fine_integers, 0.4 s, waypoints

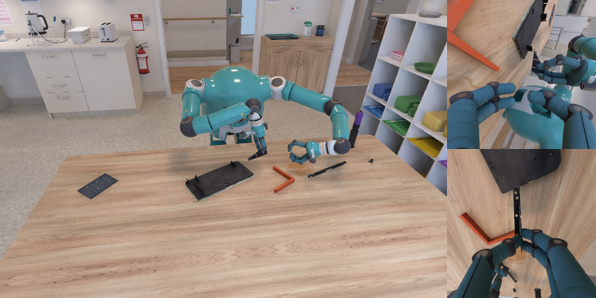R 448 71 879, 3 25 -97, -99 -12 -7, 0, tips 0 -6 144, 12 5 146, -12 5 146. L 489 191 876, -46 -79 -40, -6 -42 91, 17, tips 0 17 129, 12 -16 130, -12 -16 130. Base. Camera 1487 -254 1586, -83 11 -55, 13 99 0
44831,7125,87938,-21957,19226,2101,0,0,-582,14383,1152,514,14600,-1151,458,14555,48872,19096,87553,19727,-3662,-4410,1659,0,1736,12914,1152,-1636,13048,-1151,-1631,13040,0,0,0

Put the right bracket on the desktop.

46623,5382,86938,-16326,25735,2519,23,0,2068,12597,1152,-1979,13103,-1151,-1637,13334,48823,22631,87553,19841,-2559,-3700,1638,0,1767,12915,1152,-1595,13071,-1151,-1562,13008,3,-35,-1
